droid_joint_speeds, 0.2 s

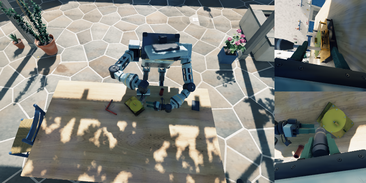R joints 128 30 -84 92 -82 99 -121, 534 -133 1005, -1 3 -100, 7 -100 -3, 34. L joints 84 18 -71 69 139 -55 -1, 517 -83 838, -22 -96 -17, 4 16 -99, 66. Torso joints 375. Base. Camera 1157 -151 2187, -50 -3 -86, -6 100 0

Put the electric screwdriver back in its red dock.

[0.00, 0.00, 0.00, 0.00, 0.00, 0.00, 0.00, 0.78, 0.00, 0.00, 0.00, 0.00, 0.00, 0.00, 0.00, 0.40, 0.000, 0.000, 0.000, 0.00]
